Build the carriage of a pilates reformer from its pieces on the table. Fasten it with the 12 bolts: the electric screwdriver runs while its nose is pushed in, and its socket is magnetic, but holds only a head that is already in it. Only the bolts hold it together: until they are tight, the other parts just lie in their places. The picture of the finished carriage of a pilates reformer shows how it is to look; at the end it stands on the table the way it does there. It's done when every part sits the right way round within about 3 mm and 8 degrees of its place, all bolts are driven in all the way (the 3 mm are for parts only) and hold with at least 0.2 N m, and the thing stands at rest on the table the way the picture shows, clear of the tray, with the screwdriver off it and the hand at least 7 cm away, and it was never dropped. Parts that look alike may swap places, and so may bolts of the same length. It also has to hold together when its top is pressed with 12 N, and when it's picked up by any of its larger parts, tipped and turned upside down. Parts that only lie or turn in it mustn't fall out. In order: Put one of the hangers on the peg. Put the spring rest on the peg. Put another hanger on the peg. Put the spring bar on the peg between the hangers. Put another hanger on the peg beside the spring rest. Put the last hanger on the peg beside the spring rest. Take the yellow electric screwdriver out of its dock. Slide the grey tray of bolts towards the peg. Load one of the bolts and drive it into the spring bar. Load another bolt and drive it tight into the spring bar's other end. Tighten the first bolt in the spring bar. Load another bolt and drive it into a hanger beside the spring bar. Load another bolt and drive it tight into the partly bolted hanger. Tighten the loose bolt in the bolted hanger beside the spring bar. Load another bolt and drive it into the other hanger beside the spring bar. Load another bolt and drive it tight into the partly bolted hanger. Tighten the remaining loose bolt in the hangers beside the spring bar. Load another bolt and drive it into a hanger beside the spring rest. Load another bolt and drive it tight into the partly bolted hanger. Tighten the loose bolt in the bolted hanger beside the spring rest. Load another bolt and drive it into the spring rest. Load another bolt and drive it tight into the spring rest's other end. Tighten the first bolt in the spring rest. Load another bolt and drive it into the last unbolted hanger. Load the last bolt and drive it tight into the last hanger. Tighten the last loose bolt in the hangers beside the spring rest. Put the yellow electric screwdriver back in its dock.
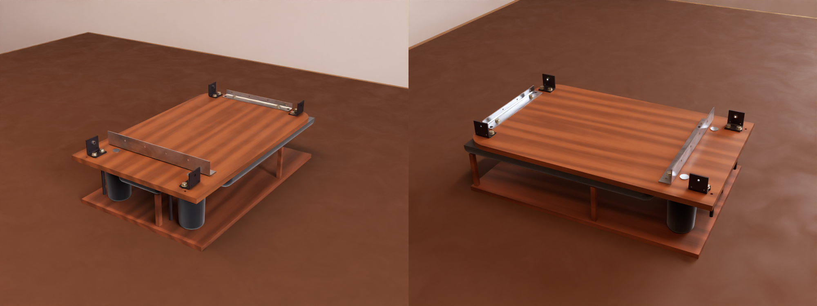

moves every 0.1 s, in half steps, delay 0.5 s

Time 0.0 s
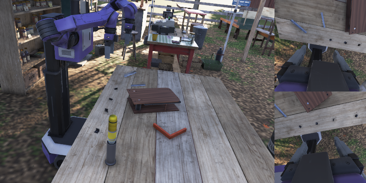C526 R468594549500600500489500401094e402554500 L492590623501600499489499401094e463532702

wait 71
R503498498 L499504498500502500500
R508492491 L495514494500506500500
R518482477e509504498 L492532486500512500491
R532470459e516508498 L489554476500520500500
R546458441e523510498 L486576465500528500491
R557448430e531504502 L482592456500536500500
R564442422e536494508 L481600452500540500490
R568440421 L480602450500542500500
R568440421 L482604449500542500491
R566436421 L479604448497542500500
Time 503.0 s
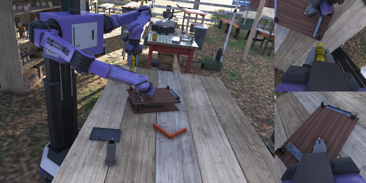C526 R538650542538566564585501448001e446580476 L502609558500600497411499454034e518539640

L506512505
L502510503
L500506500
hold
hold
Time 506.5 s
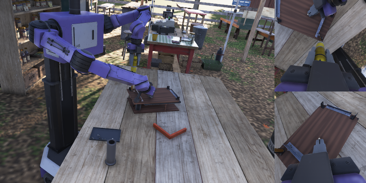C526 R538650542538566564585501448001e446580476 L505608559500600498411499454034e517539641

L500512500
L500516500
L500516500
hold
hold
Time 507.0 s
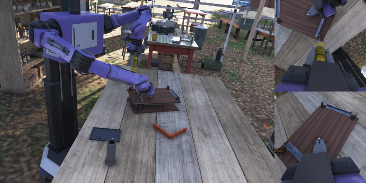C526 R538650542538566564585501448001e446580476 L506608558500600499411499454034e518538640

hold
hold
hold
hold
hold
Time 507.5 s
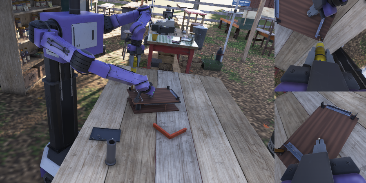C526 R538650542538566564585501448001e446580476 L505610558500600499411500454034e518539640

hold
hold
hold
hold
L502506499
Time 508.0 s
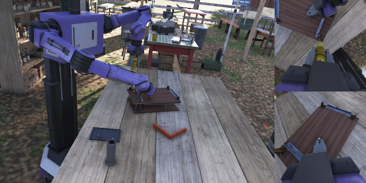C526 R538650542538566564585501448001e446580476 L505610558500600499411500454034e518539640

hold
L502506499498500501500
hold
hold
hold
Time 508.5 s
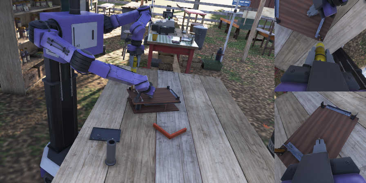C526 R538650542538566564585501448001e446580476 L505610558500600499411500454034e518539640

hold
hold
hold
hold
hold
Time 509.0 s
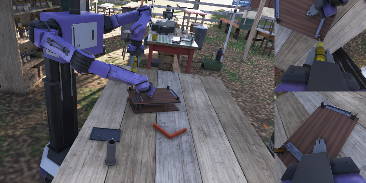C526 R538650542538566564585501448001e446580476 L506610558500600499411499454034e518539640

hold
hold
hold
hold
hold
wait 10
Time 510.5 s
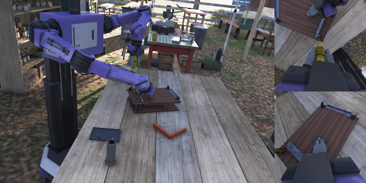C526 R538650542538566564585501448001e446580476 L506610558500600499411499454034e518539640

hold
hold
hold
hold
hold
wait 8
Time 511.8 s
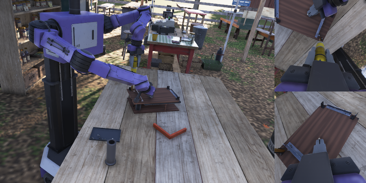C526 R538650542538566564585501448001e446580476 L506610558500600499411499454034e518539640

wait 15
L500502500
L502494499
L502486499
L502476499
L506458501497498502500e495496514
L515440504494498502500
L539438508489494508500
L566444511482490513500
L588454514477486520500
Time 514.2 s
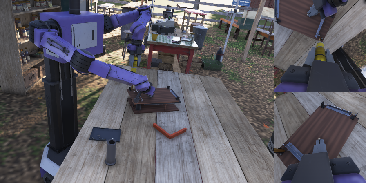C526 R538650542538566564585501448001e446580476 L506609558500600499411499454034e518539640

L599462518474484519500
L603478520473482520500
L606492521473482520500
L604512519473482520500
L603526518473484520500e500538513
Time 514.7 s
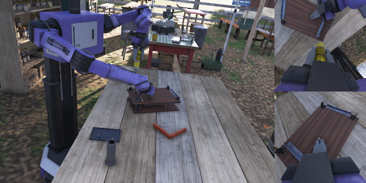C526 R538650542538566564585501448001e446580476 L511598559495600492413492452034e515539647

L596540515474484519500
L588548511476486518500
L564550502482488513500
L534546492
L506538485497496502500
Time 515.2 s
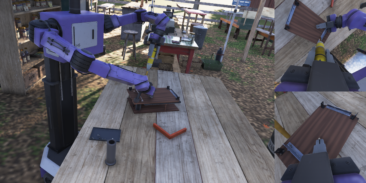C526 R538650542538567564585501448001e446580476 L534594563481594471423467445034e512547656

L494528485
L492520489
R499502498 L494514492
L496508495
hold
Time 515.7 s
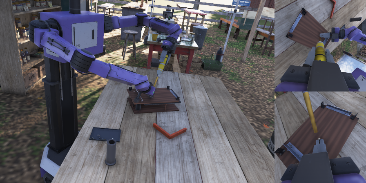C526 R538650542538567564585501448001e446580476 L551604565473585454434449445034e514552655

hold
hold
R500502500
hold
hold
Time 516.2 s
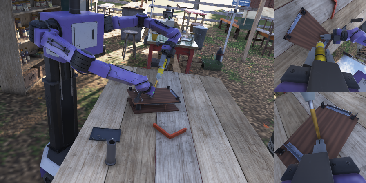C526 R538650542538566564586501448001e446580476 L550609563474585454434449444034e515553654

hold
hold
hold
hold
hold
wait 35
